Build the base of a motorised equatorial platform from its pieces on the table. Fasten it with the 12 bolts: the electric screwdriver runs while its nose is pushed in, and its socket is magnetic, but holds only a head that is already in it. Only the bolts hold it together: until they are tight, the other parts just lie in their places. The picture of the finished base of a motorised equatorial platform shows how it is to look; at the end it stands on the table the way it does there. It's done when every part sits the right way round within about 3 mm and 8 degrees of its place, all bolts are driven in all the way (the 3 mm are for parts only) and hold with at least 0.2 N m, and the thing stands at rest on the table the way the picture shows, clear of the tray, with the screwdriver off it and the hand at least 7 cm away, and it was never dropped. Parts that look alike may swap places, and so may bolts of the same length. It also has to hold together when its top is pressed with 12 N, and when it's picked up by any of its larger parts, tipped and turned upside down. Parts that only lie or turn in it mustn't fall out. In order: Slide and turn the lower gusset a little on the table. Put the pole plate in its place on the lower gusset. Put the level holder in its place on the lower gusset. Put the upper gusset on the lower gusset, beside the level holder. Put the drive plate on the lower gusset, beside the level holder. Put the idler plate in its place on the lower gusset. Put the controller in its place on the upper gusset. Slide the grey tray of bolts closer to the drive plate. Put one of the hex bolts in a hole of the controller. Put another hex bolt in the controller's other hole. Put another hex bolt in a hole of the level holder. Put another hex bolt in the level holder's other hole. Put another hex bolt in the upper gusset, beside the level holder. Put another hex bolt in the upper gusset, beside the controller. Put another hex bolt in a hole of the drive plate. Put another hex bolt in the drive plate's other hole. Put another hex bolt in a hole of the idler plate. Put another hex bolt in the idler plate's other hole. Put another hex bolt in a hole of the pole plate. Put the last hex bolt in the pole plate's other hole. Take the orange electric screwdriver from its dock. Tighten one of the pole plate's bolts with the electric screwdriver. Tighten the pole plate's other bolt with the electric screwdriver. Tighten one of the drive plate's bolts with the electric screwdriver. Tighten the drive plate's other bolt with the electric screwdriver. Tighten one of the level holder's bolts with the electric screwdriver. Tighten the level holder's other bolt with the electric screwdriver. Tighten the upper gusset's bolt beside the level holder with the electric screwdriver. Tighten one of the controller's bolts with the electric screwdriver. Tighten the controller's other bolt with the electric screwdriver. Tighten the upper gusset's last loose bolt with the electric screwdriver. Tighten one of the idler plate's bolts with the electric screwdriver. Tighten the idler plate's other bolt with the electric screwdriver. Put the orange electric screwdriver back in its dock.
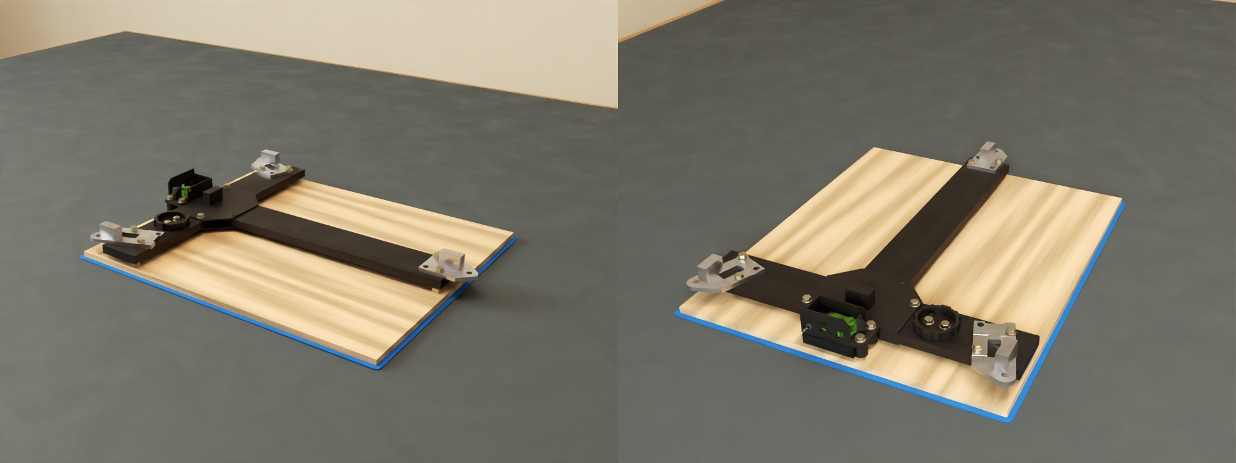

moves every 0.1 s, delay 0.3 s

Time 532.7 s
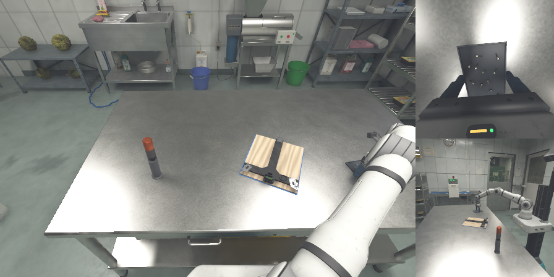C543 R676681385500600499598500521096e611588328 E500543

R478496481500489500500
R478496480500489500500
R478496481500489500500
R479497482500489501500
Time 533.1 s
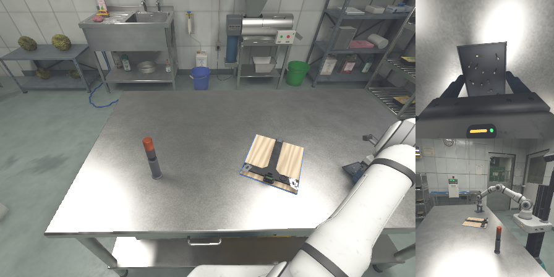C543 R669679379500600499594500535096e607575324 E500543

R479497482500489501500
R479497481500489500500
R480497482499489500500
R483498485499491500500
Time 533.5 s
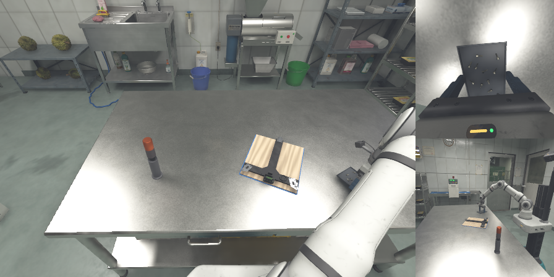C543 R658679370500600500585500552096e602563320 E500543

R488500490500494500500
R492501494500497500500
R497502498
R499503500
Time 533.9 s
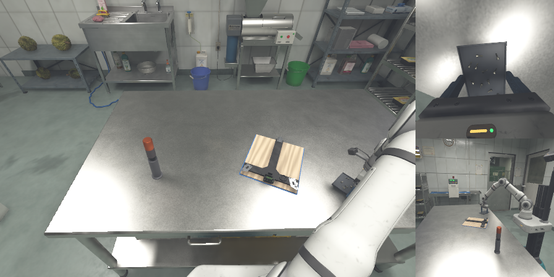C543 R651680364500600499577500564096e599558318 E500543

R500502500
R500499499
R500498499
hold
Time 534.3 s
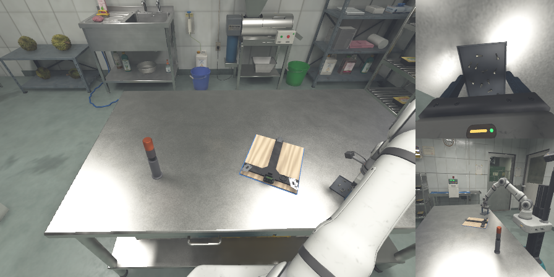C543 R649682362500600499575500566096e599558318 E500543

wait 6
R500500500500500500514
hold
hold
hold
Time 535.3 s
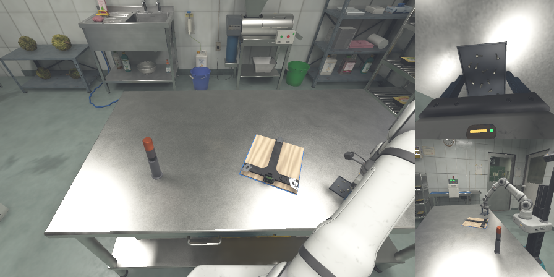C543 R649683362500600499575500566096e600558318 E500543

hold
hold
hold
hold
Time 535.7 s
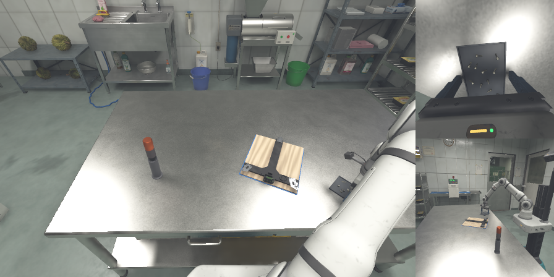C543 R649683362501600499575500566110e600558318 E500543

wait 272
R500497500
R500493500
R500488500499500499500
R500485500497500497460
R501487499493499494460
R501492499490499491460
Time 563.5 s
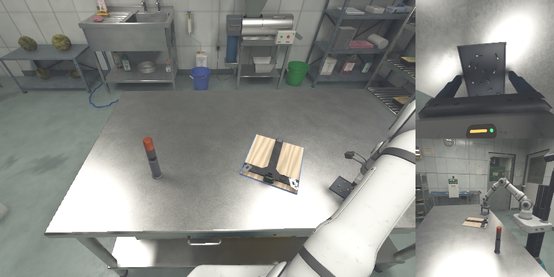C543 R649681362501600499575500566110e599556318 E500543

R502496500488500489460
R502498500486500488460
R502500499485499487460
R502500499486499487460
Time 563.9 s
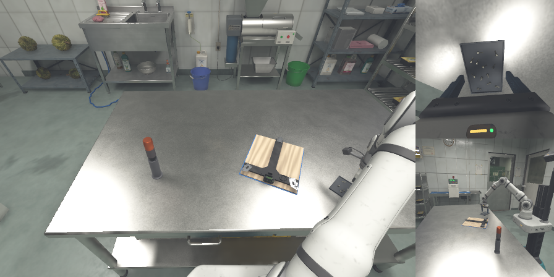C543 R650676362509599490575500566091e595555319 E500543

R502500499486500487460
R502500499486500487462
R502501500486499487500
R502500500485499487500
